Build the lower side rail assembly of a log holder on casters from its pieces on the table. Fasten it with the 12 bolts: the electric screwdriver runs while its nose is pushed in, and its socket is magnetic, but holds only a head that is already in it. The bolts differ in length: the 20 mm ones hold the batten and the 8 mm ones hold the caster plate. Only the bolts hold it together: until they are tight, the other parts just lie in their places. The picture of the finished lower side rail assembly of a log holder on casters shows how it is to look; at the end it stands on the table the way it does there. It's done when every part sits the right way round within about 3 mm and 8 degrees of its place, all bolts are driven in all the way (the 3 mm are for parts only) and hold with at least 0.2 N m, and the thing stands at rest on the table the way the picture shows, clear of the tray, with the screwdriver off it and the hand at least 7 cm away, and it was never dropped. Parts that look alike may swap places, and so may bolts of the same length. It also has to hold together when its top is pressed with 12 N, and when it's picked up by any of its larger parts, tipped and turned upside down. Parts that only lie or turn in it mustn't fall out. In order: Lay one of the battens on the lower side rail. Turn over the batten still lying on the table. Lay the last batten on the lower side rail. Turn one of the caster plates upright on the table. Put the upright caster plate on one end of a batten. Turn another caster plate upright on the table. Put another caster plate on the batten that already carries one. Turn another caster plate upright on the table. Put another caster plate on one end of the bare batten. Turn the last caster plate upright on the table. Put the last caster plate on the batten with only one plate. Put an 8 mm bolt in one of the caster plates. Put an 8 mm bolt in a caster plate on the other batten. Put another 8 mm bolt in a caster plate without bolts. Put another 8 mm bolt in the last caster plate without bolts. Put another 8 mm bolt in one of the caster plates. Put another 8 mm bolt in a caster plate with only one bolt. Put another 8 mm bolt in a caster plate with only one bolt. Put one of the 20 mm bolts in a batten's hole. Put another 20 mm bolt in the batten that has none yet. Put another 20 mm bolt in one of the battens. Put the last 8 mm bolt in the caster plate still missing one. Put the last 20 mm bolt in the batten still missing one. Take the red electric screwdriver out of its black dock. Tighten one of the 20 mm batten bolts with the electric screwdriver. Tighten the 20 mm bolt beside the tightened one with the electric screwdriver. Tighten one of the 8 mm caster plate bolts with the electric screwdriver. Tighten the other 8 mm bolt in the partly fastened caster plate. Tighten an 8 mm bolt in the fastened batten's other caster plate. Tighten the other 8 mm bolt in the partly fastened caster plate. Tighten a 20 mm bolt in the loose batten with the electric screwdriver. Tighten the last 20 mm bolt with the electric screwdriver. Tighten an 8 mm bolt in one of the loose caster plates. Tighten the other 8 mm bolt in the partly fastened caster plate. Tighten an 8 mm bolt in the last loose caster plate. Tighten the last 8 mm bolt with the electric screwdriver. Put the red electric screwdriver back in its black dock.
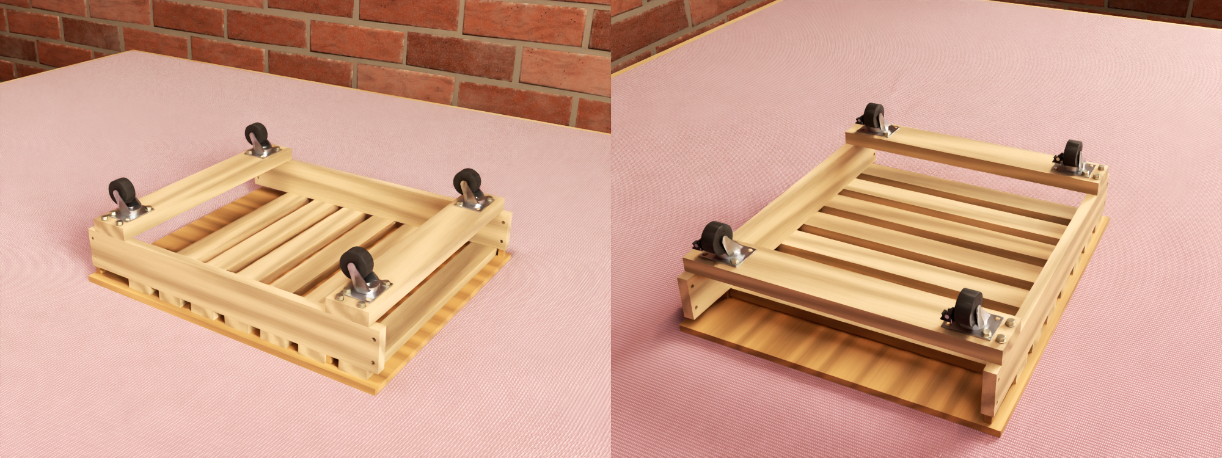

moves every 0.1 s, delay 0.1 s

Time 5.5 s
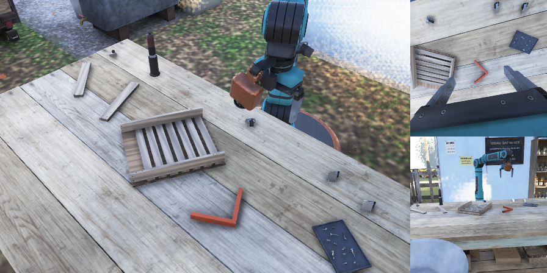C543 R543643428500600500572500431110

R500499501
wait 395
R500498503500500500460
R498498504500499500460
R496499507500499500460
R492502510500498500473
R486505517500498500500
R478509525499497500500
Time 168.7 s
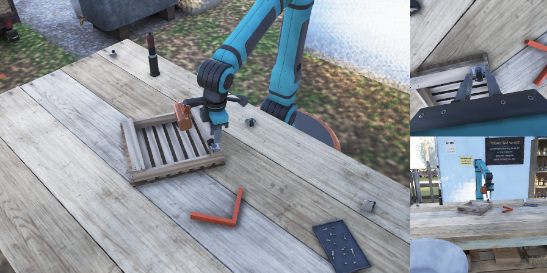C543 R508695460500600500530500405030

hold
hold
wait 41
R500497501
R501495501500500500504
R504492499499499501500
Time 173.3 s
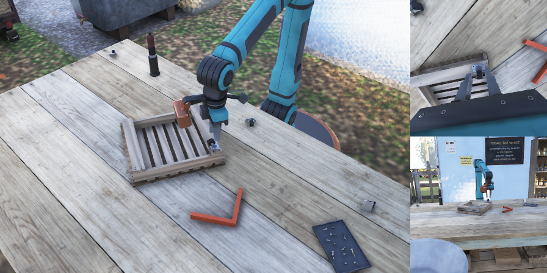C543 R508694460500600500530500405030

R508491498498498502500
R518495494496495504500
R530500489495493505500
R543504484493491507500
R550505480492490508500
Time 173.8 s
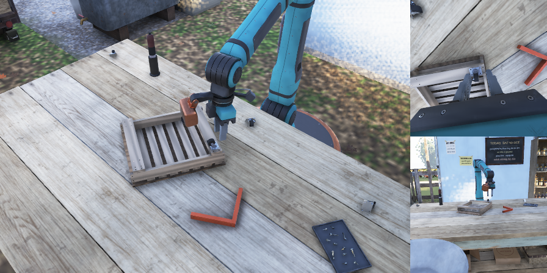C543 R515692457495600495537497407034

R555505479492490508500
R557503478491490508500
R558502477491489508500
R557501477491489508500
R557501477491489508500
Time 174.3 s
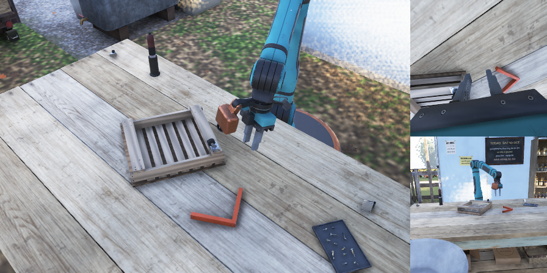C543 R540694447483597481552493415034

R558500478491489507500
R558500479491489507500
R558500478491489508500
R558501478491489508500
R559502477491489508500
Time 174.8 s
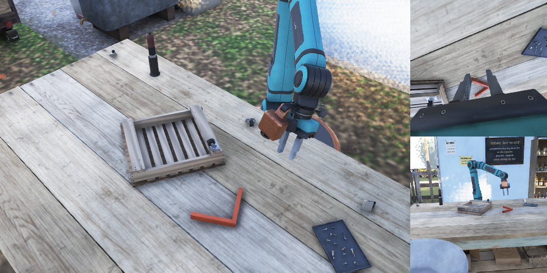C543 R566695436474590465567491426034

R558502477491489507500
R558501477491489507500
R557502478491489508500
R557503479491489508500
R557506479491488508500
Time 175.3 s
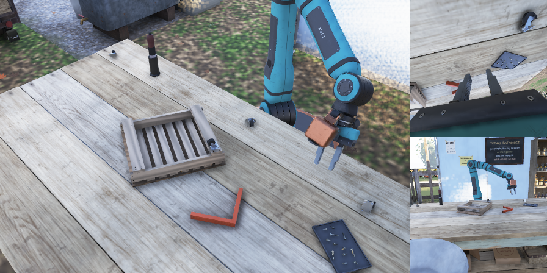C543 R592696425470581449580492440034

R556509479491488508500
R553514480491489508500
R548519482491489508500
R539520486492489507500
R529519489493490506500
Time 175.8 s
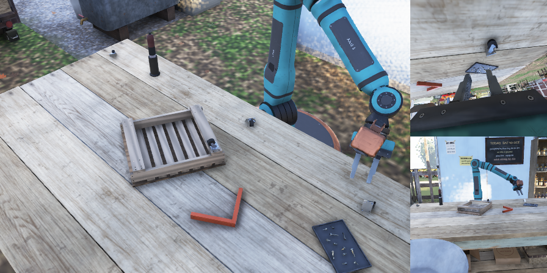C543 R615702416469569434590497456034

R520516493494492505500
R513514495495495504500
R508511497497497502500
R503509499
R501507500
